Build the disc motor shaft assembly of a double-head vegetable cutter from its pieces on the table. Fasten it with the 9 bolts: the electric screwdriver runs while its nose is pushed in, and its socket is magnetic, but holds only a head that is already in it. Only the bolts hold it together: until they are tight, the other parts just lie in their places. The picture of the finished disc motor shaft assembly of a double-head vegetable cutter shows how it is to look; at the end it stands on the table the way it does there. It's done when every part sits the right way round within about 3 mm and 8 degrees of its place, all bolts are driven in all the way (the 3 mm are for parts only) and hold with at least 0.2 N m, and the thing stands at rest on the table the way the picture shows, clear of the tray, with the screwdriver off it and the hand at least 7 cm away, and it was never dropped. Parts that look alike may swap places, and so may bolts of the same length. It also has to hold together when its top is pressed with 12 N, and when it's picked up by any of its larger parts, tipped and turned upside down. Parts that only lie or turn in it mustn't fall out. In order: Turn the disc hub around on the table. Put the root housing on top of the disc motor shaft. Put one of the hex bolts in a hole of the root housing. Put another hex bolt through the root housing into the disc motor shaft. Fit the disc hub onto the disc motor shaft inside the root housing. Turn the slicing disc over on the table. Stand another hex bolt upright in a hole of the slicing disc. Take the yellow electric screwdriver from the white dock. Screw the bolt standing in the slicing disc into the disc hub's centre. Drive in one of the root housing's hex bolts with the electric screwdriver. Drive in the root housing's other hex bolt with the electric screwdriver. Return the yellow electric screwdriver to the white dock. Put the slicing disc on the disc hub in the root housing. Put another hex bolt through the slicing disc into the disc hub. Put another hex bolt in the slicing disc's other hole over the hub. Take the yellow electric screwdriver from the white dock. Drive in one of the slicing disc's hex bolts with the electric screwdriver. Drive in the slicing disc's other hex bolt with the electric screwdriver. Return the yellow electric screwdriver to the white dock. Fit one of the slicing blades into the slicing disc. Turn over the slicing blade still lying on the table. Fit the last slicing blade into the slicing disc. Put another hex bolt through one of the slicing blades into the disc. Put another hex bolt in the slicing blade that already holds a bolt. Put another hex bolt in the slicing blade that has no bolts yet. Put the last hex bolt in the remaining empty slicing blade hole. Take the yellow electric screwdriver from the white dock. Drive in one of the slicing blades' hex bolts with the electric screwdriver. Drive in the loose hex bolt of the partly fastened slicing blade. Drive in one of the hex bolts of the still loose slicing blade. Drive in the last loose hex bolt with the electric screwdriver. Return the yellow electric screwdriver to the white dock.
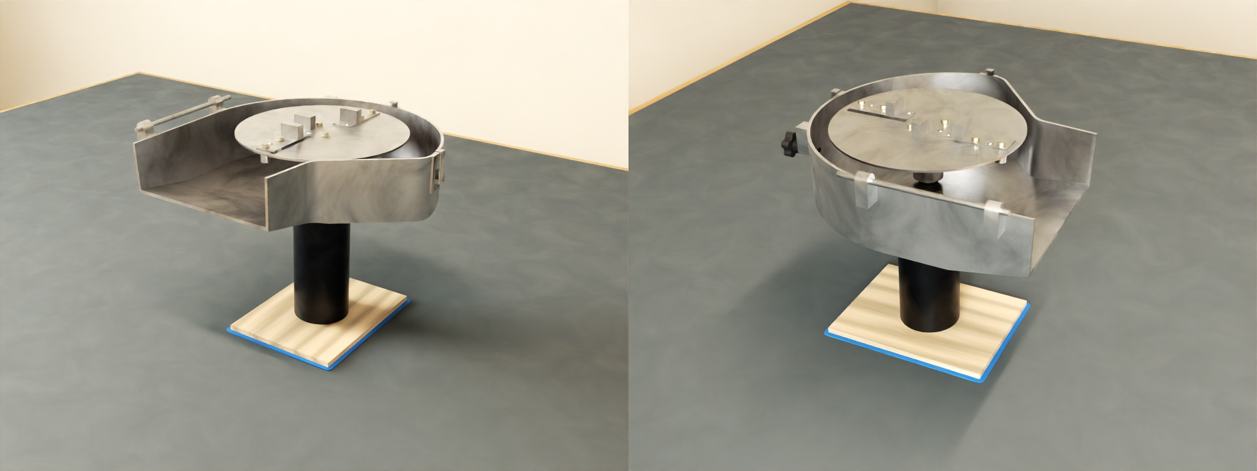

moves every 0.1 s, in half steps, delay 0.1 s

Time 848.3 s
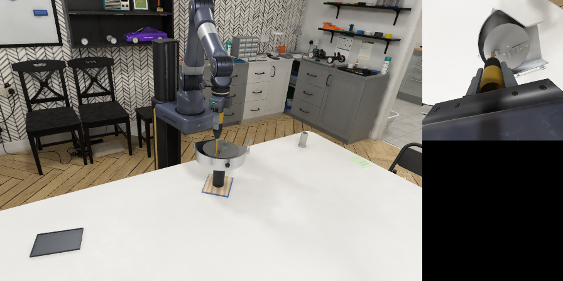C528 R509616501500600501533500594036e486516571

hold
hold
hold
hold
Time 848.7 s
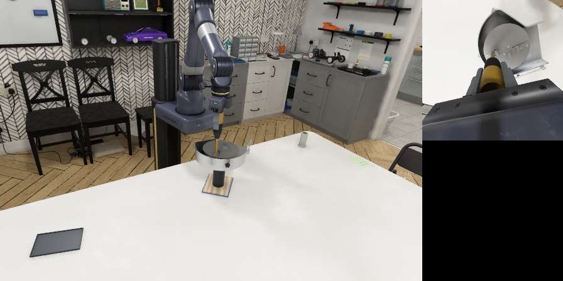C528 R509616501500600501533500594036e486516571

R498506500
hold
hold
hold
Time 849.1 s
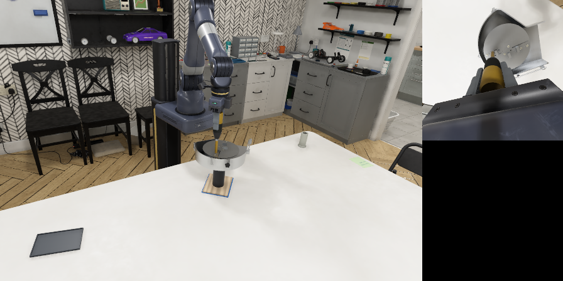C528 R509616501500600500533499594036e486516571

hold
R500506500
hold
hold
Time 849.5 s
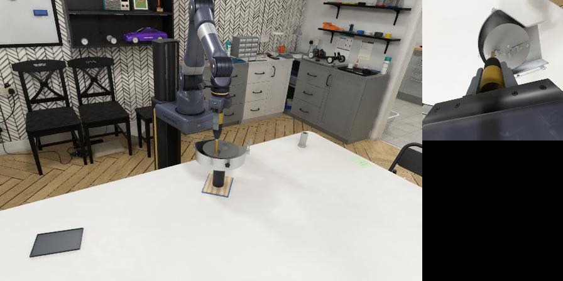C528 R509616501500600500533500594036e486516571

hold
hold
hold
hold
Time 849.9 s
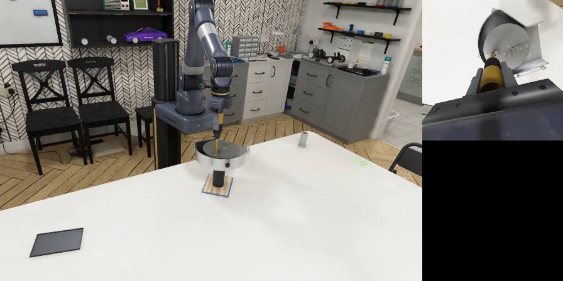C528 R509617501500600501533500594036e486516570

hold
hold
hold
hold
